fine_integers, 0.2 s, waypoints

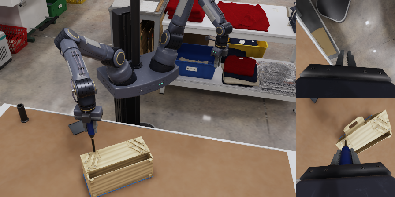R 449 -508 302, 0 1 -100, 61 79 1, 30. L 345 330 313, 0 -1 -100, -26 97 -1, 11. Base. Camera 1339 -799 1186, -66 43 -62, 54 84 2
44868,-50828,30205,-10151,-29648,-136,2974,34451,32959,31255,4129,-31090,157,1109,0,0,0

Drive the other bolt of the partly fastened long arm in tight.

44834,-50928,30303,-10194,-29641,-30,37,34482,33002,31232,4127,-31086,158,1109,-1,-2,0
